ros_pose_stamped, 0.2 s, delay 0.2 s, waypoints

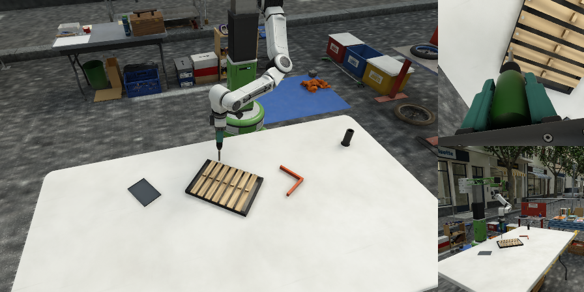R 755 -384 211, -1 -4 -100, 98 -18 0, 37. Base. Camera 1680 -601 1032, -71 16 -68, 25 97 -3
pose: {position: {x: 0.7549, y: -0.3844, z: 0.2106}, orientation: {x: 0.767, y: 0.641, z: -0.016, w: 0.011}}
gripper: {position: 0.0373}
base: {forward: 0.0000, left: 0.0000, turn_left: 0.000}

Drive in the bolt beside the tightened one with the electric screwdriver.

pose: {position: {x: 0.7556, y: -0.3899, z: 0.2073}, orientation: {x: 0.768, y: 0.641, z: -0.002, w: 0.000}}
gripper: {position: 0.0000}
base: {forward: -0.0001, left: 0.0003, turn_left: 0.000}
